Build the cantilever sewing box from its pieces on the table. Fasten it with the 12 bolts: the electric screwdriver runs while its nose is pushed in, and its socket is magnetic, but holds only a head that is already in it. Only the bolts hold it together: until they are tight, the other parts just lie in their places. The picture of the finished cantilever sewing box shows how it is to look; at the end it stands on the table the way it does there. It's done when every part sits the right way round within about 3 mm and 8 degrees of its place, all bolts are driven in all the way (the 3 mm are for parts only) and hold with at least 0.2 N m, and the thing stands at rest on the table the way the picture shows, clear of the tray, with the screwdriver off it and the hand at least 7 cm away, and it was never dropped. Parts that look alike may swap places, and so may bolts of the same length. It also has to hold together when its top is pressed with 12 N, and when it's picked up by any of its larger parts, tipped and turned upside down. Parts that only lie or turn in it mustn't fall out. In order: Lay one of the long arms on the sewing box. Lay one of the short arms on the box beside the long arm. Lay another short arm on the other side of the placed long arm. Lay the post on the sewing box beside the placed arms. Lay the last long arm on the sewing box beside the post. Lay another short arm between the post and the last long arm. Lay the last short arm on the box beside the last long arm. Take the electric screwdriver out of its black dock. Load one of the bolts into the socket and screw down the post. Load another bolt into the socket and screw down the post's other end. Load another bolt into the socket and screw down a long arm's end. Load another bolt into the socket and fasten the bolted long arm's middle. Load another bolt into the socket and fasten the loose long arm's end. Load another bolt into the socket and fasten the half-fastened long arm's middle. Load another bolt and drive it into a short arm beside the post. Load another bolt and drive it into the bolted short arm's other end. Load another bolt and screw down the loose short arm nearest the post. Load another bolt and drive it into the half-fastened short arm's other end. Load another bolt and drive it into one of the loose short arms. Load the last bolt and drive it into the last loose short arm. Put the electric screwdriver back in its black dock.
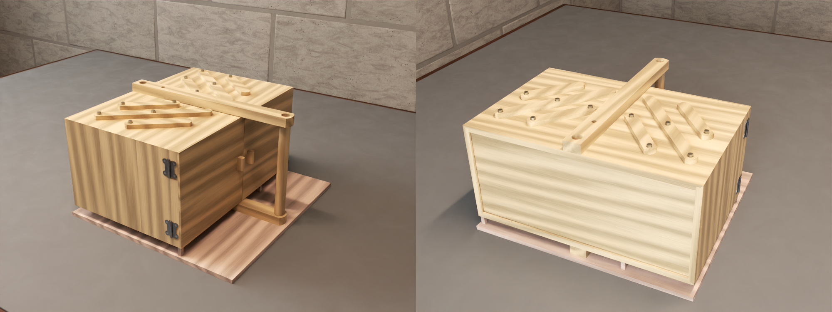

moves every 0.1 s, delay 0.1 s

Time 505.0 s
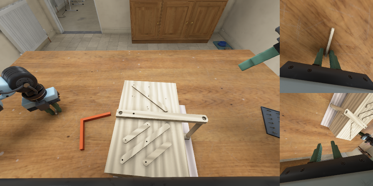C551 R574554319455587521423474441030e640543253 L401623319499600500587501549021e364552255

hold
hold
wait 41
L500498500
L500494499
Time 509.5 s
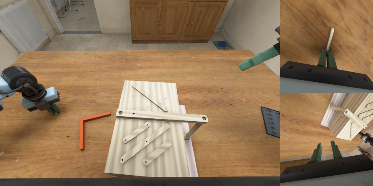C551 R574554319455587521423474441030e640543253 L401623319499600500587501549006e364552255

R497499500499501500500 L501487500
R489498502498502501500 L503480500500501499500
R478496504497504502500 L509474501500502497500
R467493506495507504500 L518471502500504494500
